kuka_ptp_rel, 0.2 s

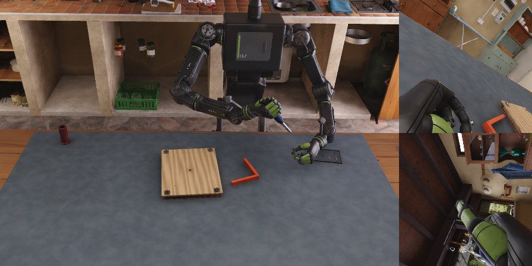R joints 48 25 -73 92 59 36 108, 489 64 397, -17 73 66, 98 19 4, 0, tips 65 95 80, 22 46 73, 5 45 74, -12 42 73, -29 45 71. L joints 3 30 -14 82 115 -40 -12, 477 159 80, 6 -96 -26, -100 -6 0, 0, tips 17 -39 106, 19 -52 108, 7 -44 70, -10 -40 62, -21 -39 57. Torso joints 468. Base. Camera 1916 -252 1201, -82 0 -57, 0 100 1

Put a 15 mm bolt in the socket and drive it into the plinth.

; hold
